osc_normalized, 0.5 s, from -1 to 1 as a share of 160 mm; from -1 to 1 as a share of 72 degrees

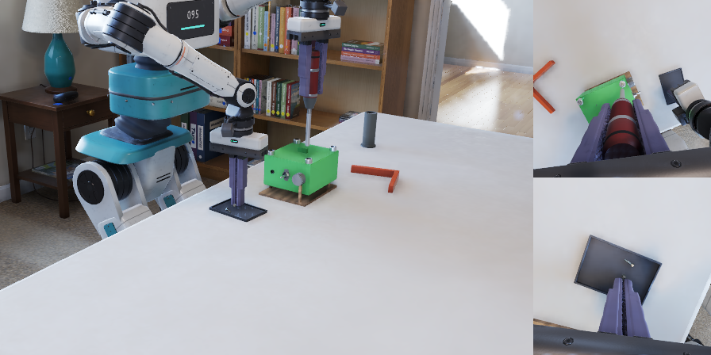R 415 -183 21, 0 0 -100, -99 -11 0, 2. L 526 -49 279, 0 0 -100, -29 -96 0, 34. Camera 1226 -1449 615, -47 81 -34, 86 51 3

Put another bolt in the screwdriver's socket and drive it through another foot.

[0.019, 0.064, 0.294, 0.094, -0.048, 0.202, 1.00, -0.386, 0.215, 0.153, 0.000, 0.000, 0.000, 1.00]
